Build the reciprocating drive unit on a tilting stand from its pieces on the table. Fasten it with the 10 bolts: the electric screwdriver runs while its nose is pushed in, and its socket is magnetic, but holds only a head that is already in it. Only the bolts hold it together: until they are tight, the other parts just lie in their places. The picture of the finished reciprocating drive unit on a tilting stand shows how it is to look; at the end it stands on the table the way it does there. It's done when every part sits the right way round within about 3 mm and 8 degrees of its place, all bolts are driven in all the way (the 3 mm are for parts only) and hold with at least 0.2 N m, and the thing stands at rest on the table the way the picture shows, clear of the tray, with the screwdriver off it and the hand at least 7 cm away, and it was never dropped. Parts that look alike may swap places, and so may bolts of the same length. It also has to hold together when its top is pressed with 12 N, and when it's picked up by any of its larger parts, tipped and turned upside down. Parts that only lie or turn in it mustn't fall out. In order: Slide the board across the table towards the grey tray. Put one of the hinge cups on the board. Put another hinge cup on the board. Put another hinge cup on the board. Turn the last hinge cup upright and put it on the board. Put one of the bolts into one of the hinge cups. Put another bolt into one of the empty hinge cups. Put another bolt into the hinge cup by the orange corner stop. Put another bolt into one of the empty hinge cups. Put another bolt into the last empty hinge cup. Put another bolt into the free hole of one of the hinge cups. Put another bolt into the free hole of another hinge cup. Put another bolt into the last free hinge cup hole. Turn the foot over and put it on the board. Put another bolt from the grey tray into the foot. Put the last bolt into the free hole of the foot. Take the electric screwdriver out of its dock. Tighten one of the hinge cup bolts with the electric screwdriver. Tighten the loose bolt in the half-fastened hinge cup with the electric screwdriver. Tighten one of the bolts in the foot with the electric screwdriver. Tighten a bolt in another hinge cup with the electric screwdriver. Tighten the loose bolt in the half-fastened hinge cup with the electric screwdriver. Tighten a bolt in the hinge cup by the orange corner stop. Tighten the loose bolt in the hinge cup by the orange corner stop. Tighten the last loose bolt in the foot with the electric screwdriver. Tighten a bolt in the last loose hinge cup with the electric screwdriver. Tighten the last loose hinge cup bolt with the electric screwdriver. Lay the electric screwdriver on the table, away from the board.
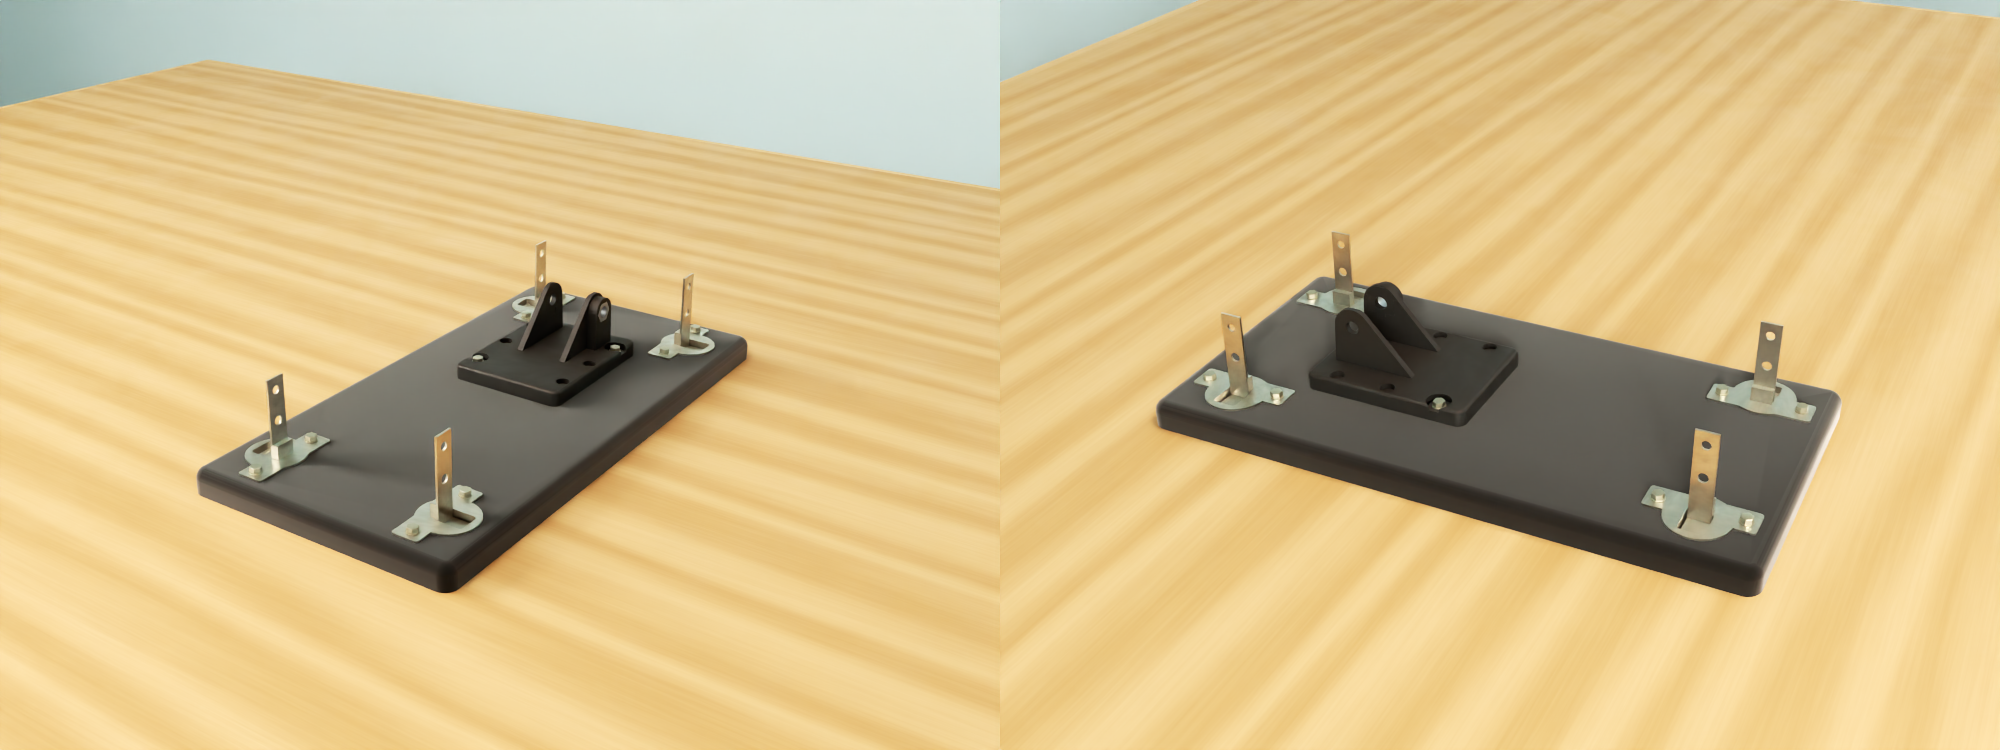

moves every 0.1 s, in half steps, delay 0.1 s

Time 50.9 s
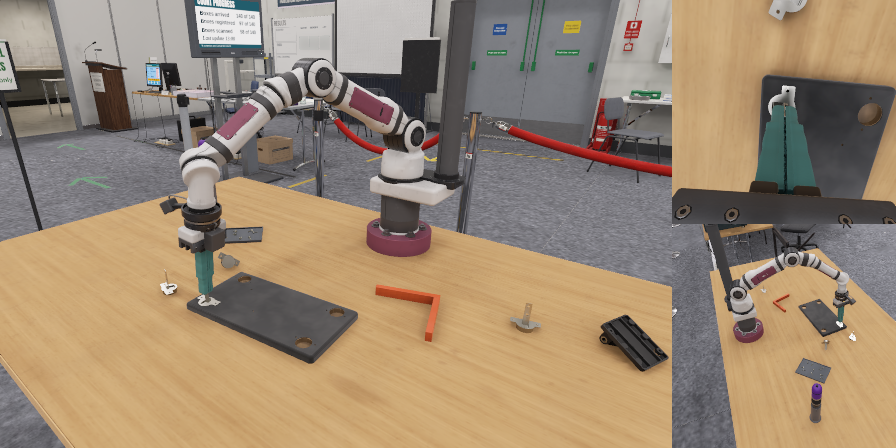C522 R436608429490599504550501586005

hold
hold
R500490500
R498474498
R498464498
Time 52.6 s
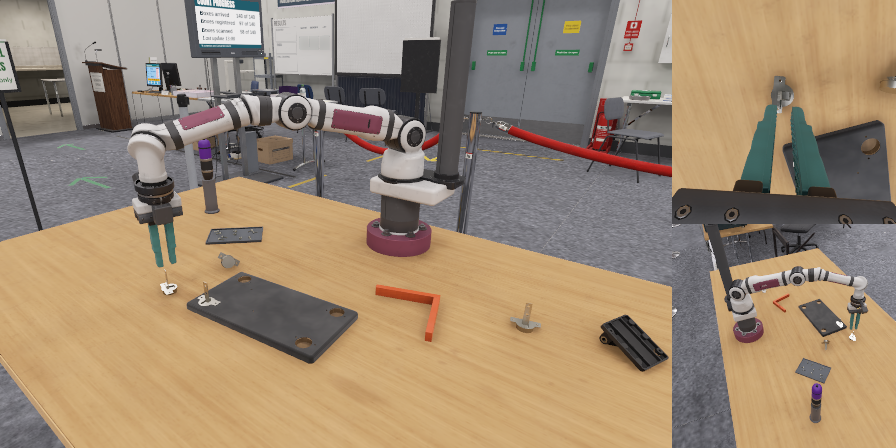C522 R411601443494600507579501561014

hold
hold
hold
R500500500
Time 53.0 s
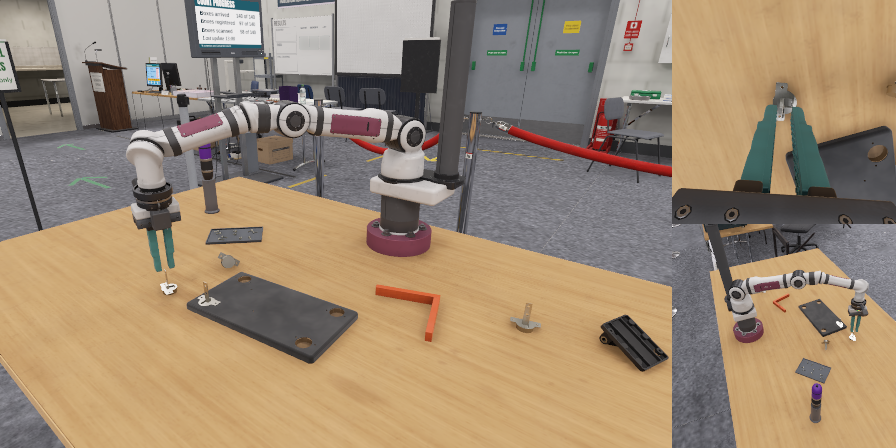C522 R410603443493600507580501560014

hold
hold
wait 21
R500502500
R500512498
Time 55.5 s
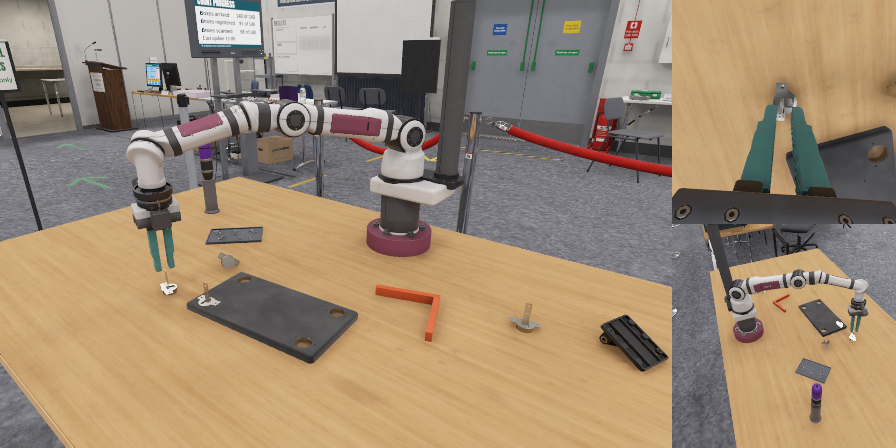C522 R410603443493599507580501560014

R500522498
R500526498
R500526498500500500486
R500518500
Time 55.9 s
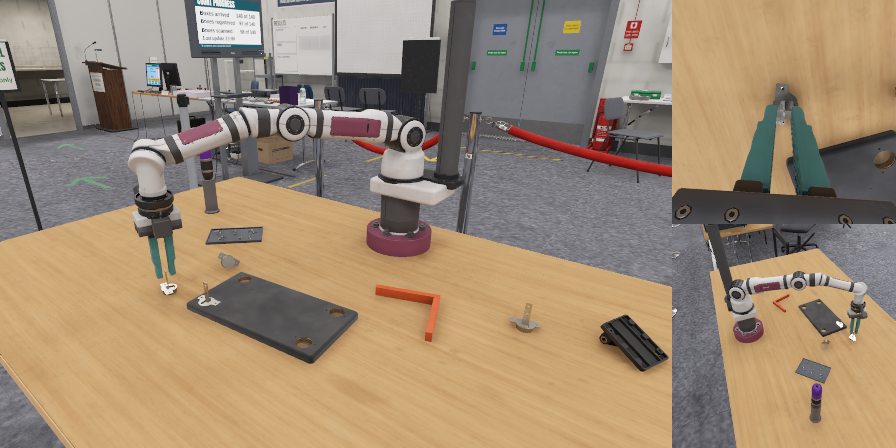C522 R410608443493599507580501560014

hold
hold
hold
hold
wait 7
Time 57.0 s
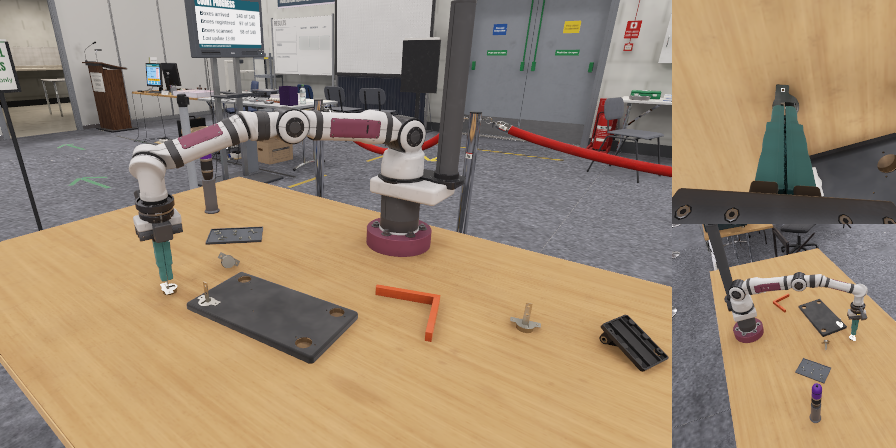C522 R410609443493599507580501560000

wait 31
R500490498
R500474498500500502500
R502464486497498504500
R509464469497496504500
R518470446497492504500
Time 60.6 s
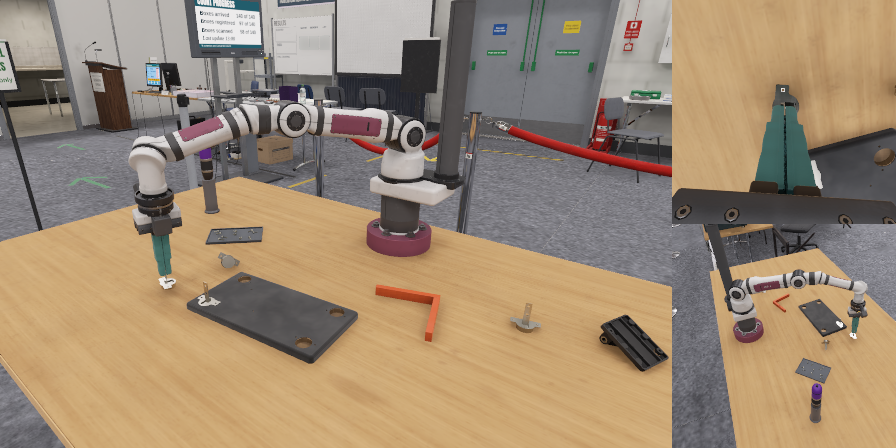C522 R410605442492599506579503561000

R527478425497488504500
R541490413495486503500
R555498413496488501500
R566498421498490500500
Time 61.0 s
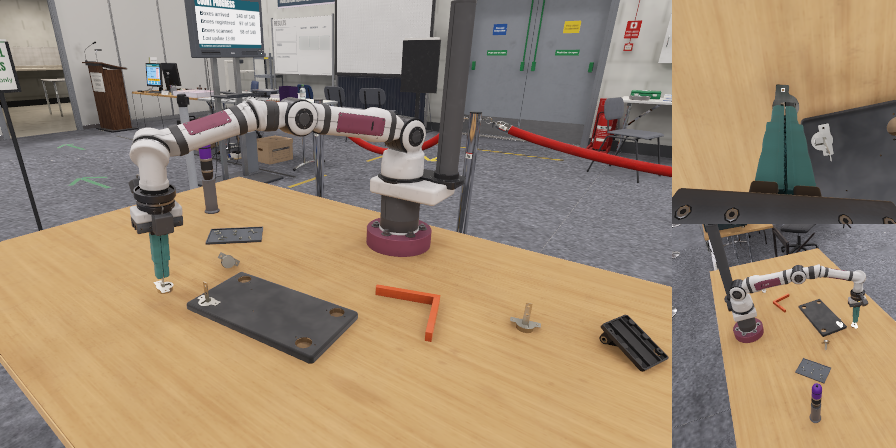C522 R417600427488599504574506567000

R573498430498488498500
R582500439498488498500
R588500450501490496500
R593500461503490494500
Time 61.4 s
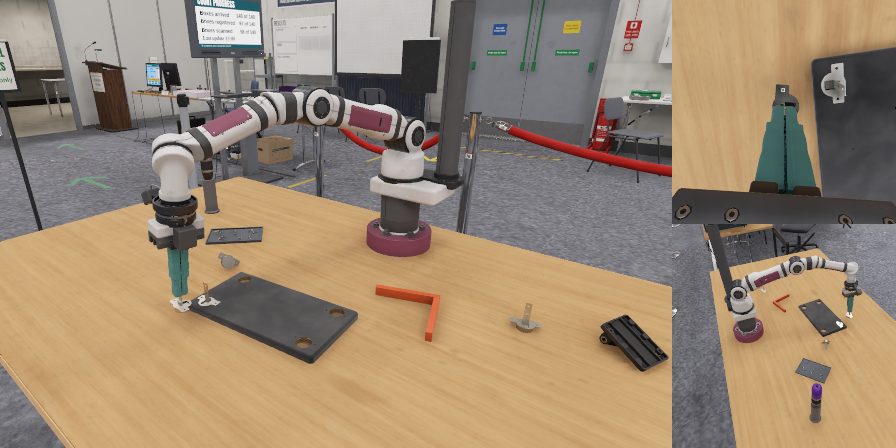C522 R432600411488599502568507573000

R595500470503490492500
R598498480505490493500
R600498490505490491500
R601498501507492491500
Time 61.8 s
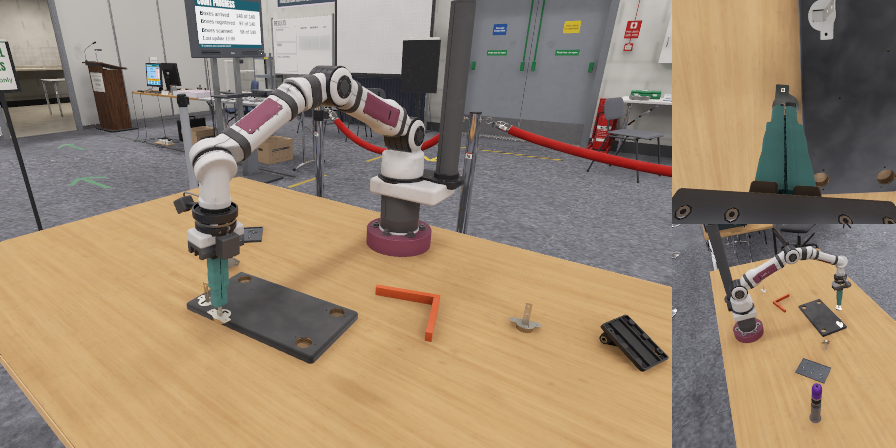C522 R453600405491600504563502578000

R602498509507492491500
R602498519509492491500
R601498527509494493500
R598500535509494493500
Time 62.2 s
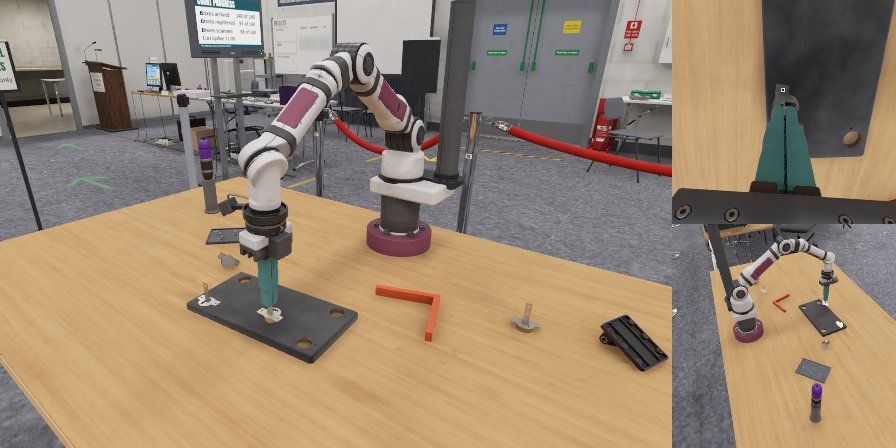C522 R475599406496600508558495582000

R593502542511492492500
R580506544513492492500
R565512540513492492500
R544520529511494494500
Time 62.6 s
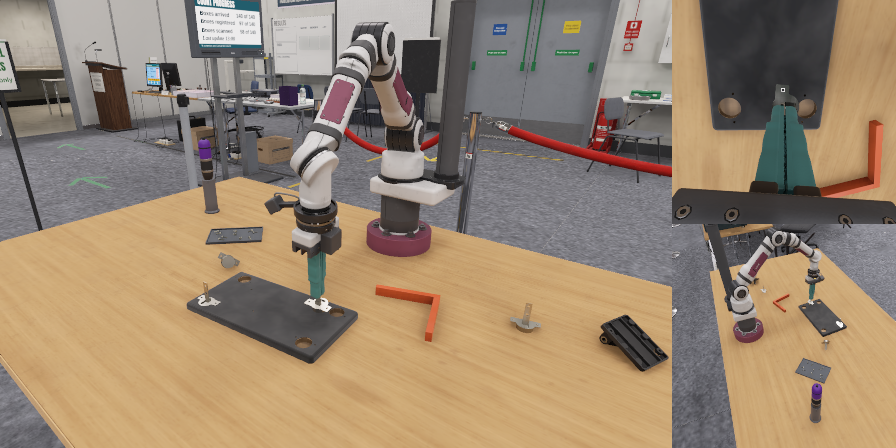C522 R494600414499599515553487584000

R524524518509496495500
R509520509
R502508502502500498500
R500502500
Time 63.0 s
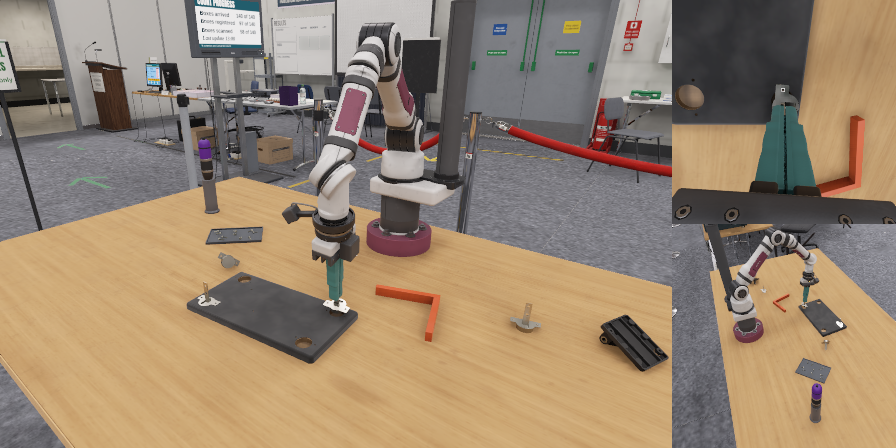C522 R501604419501598521549481585000

hold
hold
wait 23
R498500502
R496502501
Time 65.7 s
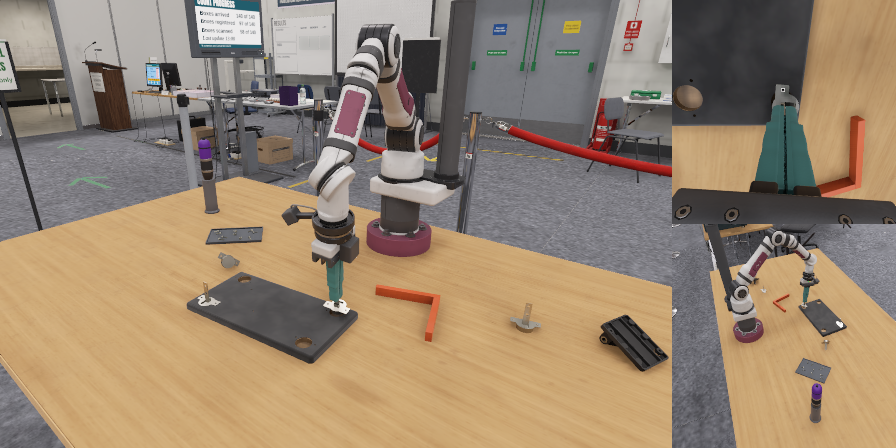C522 R501605419502598521549480585000

R496502501
R498504500
R500504500
R500504500
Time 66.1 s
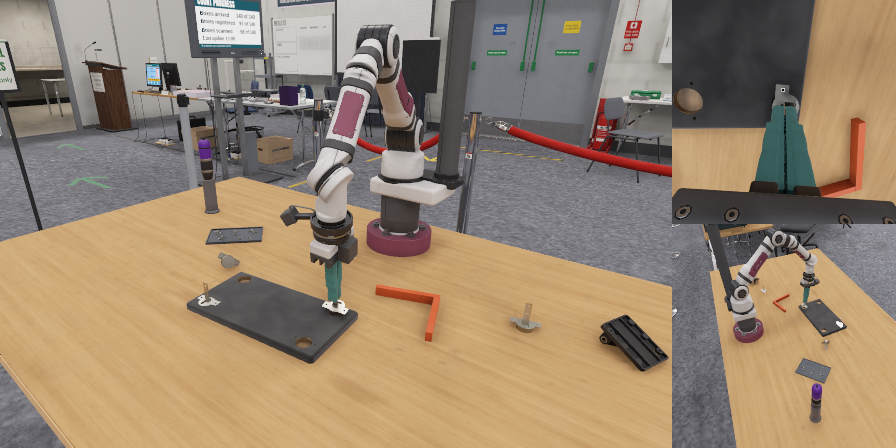C522 R500605419502598522549480585000

R498504498
hold
R500502498496500501500
R500502500491500505500
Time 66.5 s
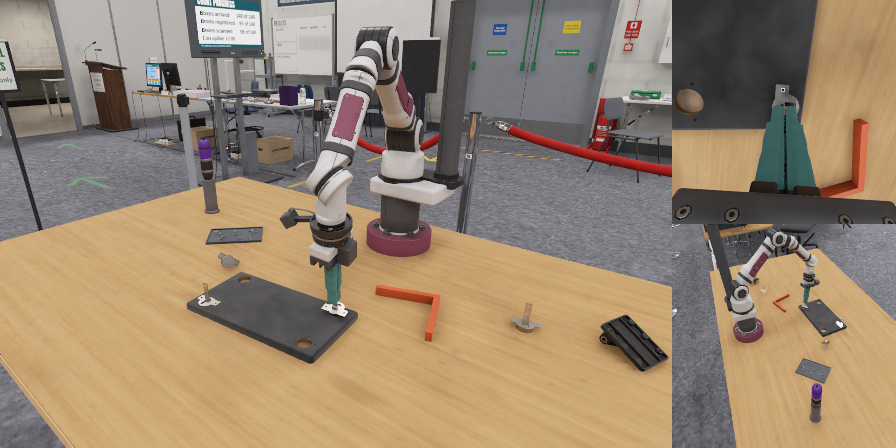C522 R500606418502598522549480585000

R500502502489500508500
R502502502487500508500
R503502505487500508500
R503502505487500508500
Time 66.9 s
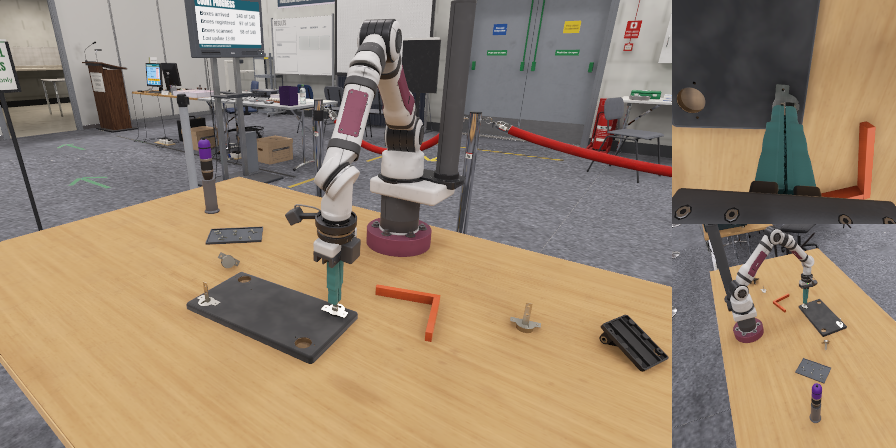C522 R500607419497599513550490586000

R503504505487500508500
R501506504489500506500
R502506502
R502506500
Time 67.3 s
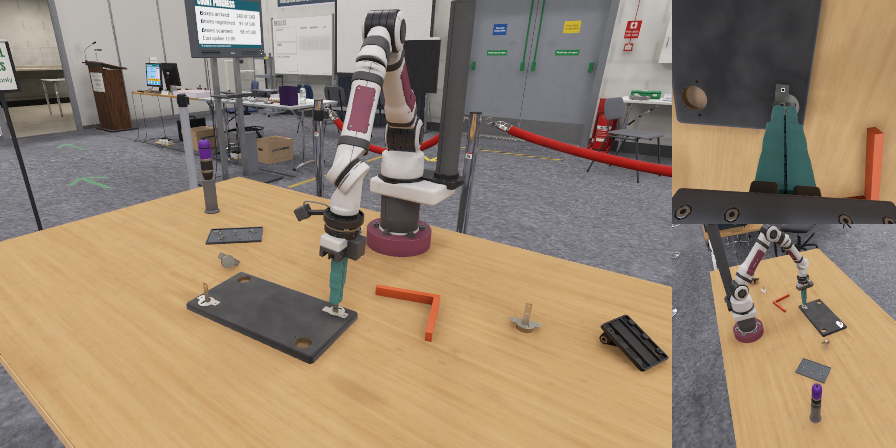C522 R500608420491600504550501586000

R500504500502500498500
hold
hold
hold
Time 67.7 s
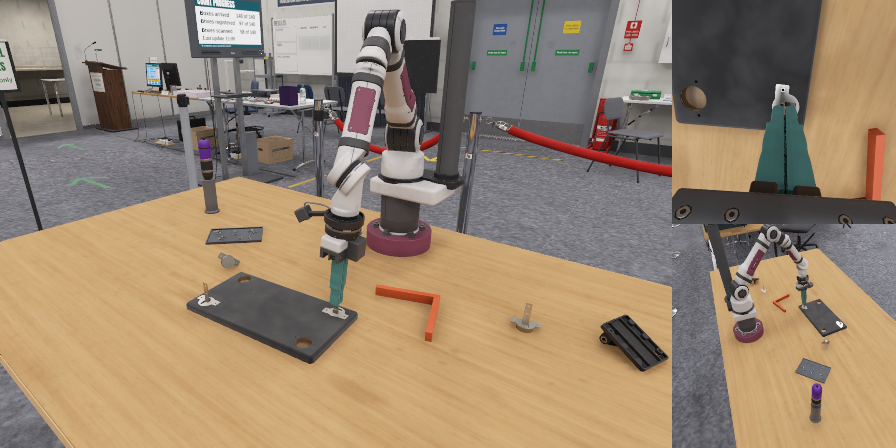C522 R501608420491600504550501586000

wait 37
R500502500500500500514
hold
hold
hold
hold
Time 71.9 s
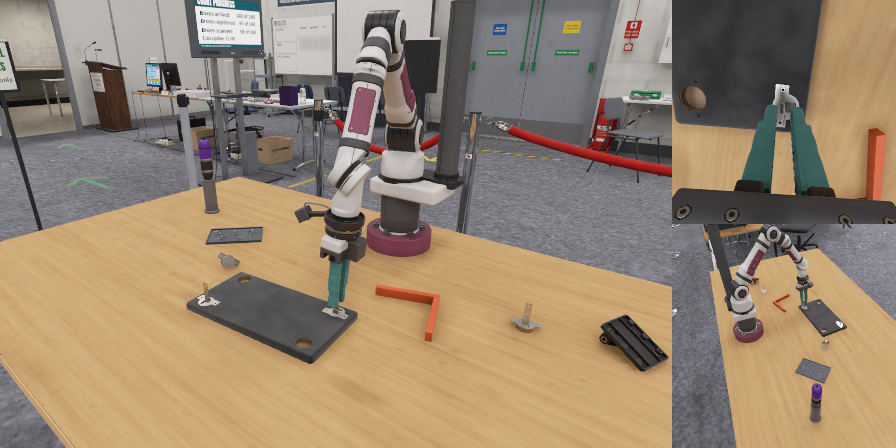C522 R501608420491600504550501586014

hold
R500490502
R500472502
R504460501
R510458499
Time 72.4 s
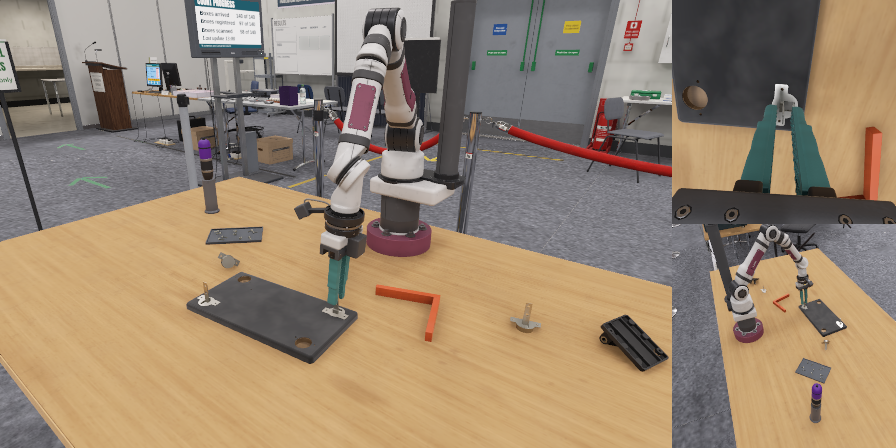C522 R500606420491600504550501586014

R524464500
R547474497
R572488494500498498500
R590498495501496496500
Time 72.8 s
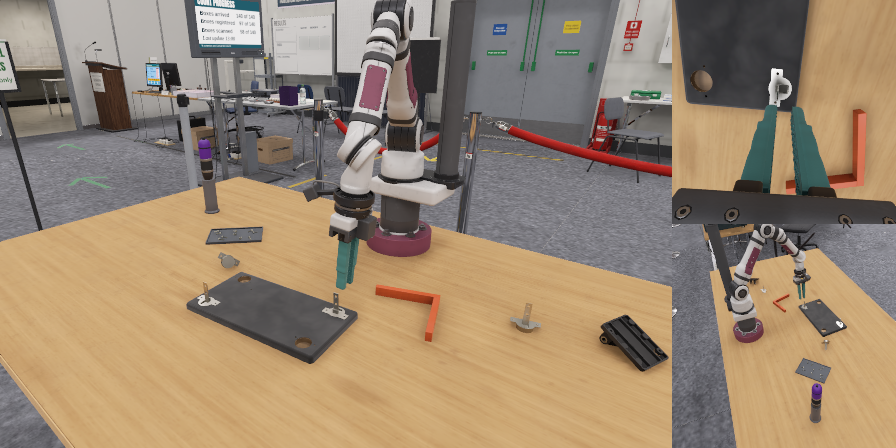C522 R506598419491600503550502586014

R600502492499494496500
R604504493499494494500
R606502493499494494500
R606502491497494493500
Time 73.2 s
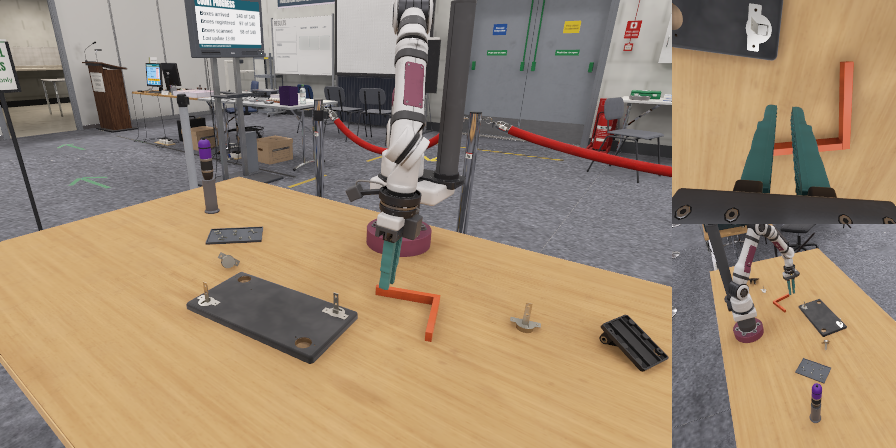C522 R527598418492600503547501588014

R606502491497494493500
R608502494499494494500
R608502494499494492500
R608500492497494492500
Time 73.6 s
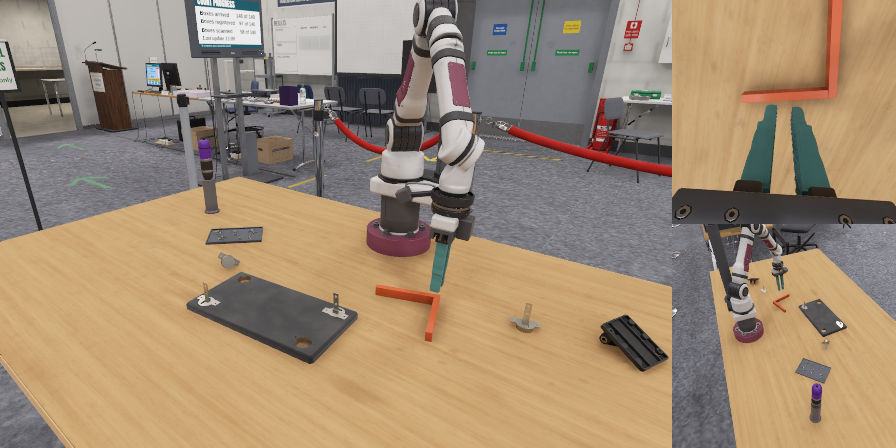C522 R549598417494600501543502590014

R608500492497494493500
R608498492499494494500
R602502493499496494500
R590508495499498494500
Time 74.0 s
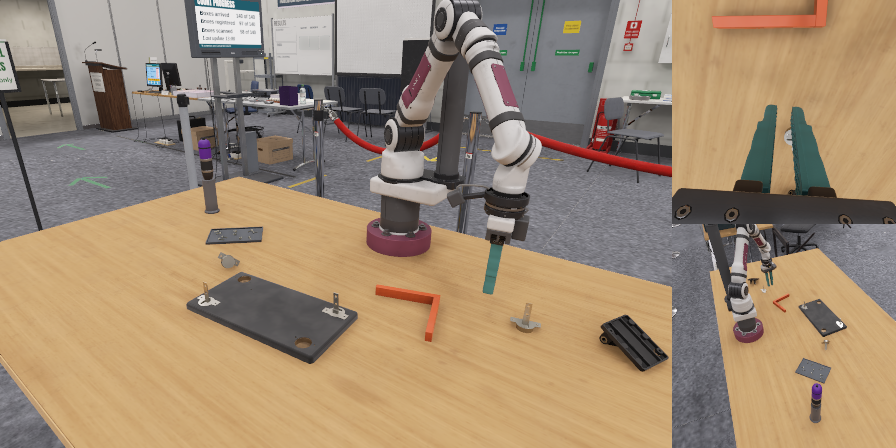C522 R572598415497600499539502592014

R567518498
R541526498
R520524499
R508512499
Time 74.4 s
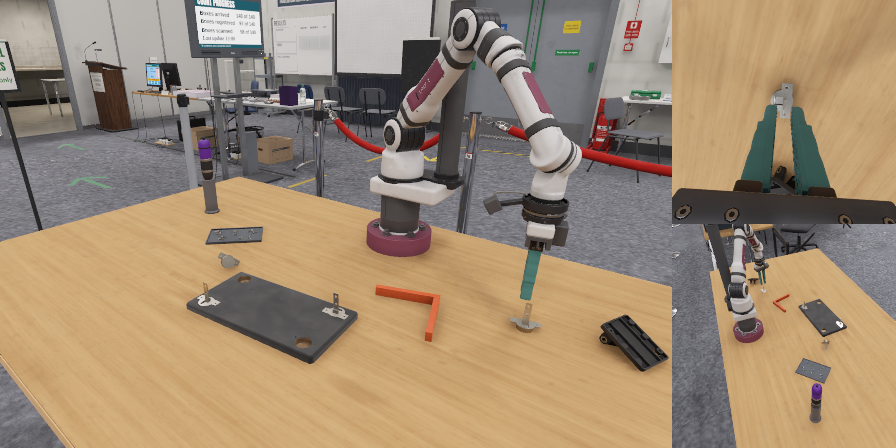C522 R587601414499600499538501592014

hold
hold
hold
hold
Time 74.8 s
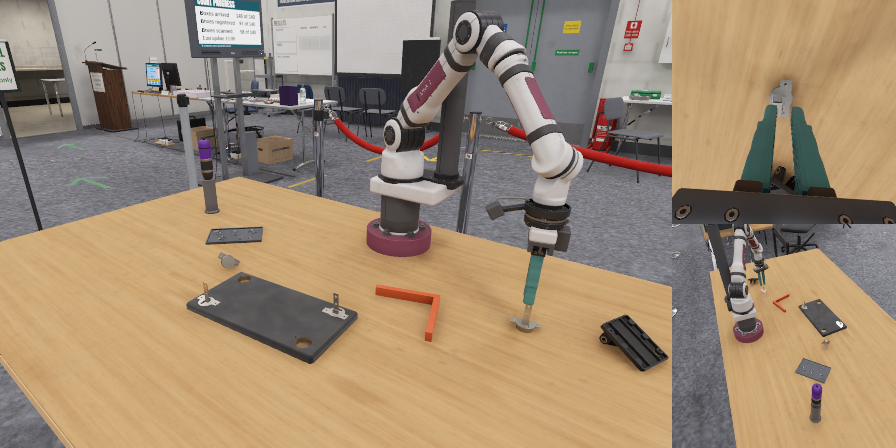C522 R588602414500600499538501592014

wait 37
R500510498
R503524496
R503530496
R500528498498498500486
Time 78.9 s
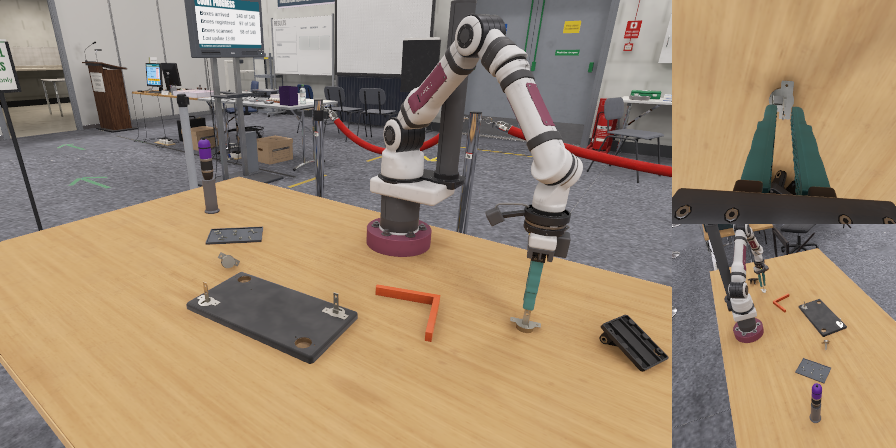C522 R588606414500600499538501592014

R500518498
R500506500500500500500
hold
hold
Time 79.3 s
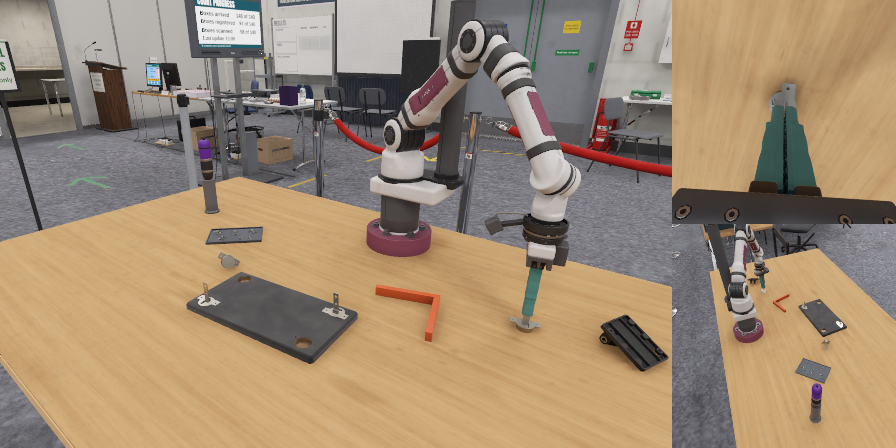C522 R588609414500600499538501593001

hold
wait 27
R500496500
R498480500
R492466499
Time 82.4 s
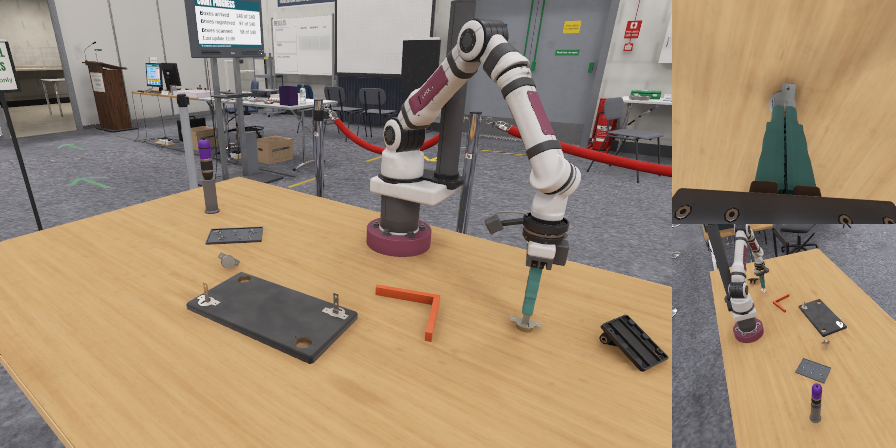C522 R588608414500600499538501593000

R476462498
R454466495498502500500
R430474492498502502500
R411484487497504504500
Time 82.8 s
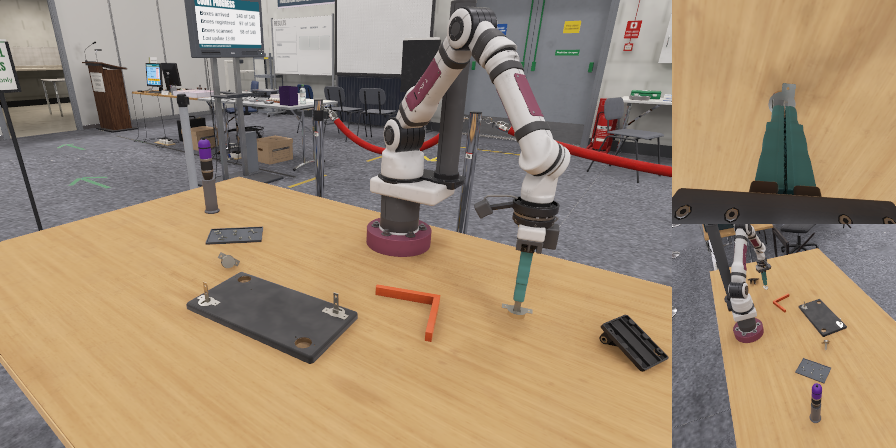C522 R581600413500600497538502592000

R401492485495504505500
R397496487493504505500
R397498489493506505500
R397498487495506505500
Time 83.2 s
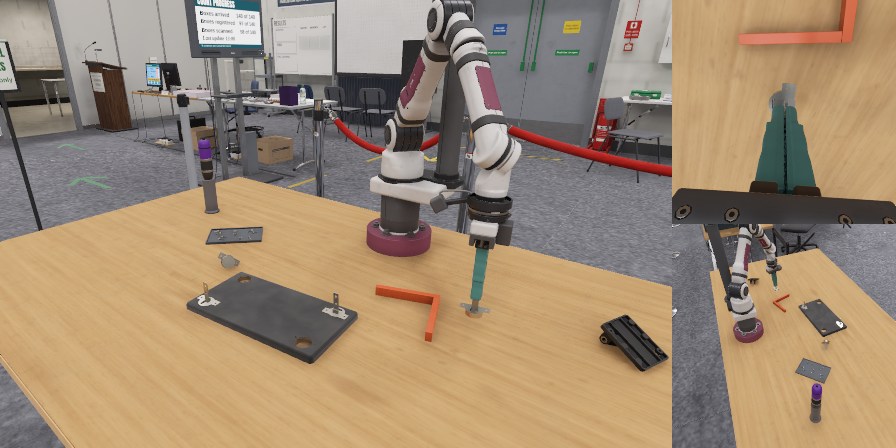C522 R560599410498600494541506591000

R397500483495504505500
R397502483493504505500
R395502483493506507500
R393502482493506507500
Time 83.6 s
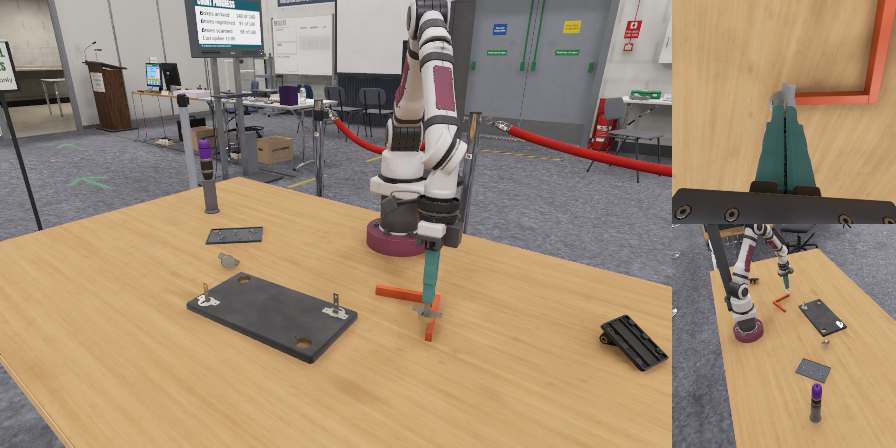C522 R538599407496599489544511589000

R395502483493504505500
R393500482493504505500
R393498482493506507500
R395500485493506507500
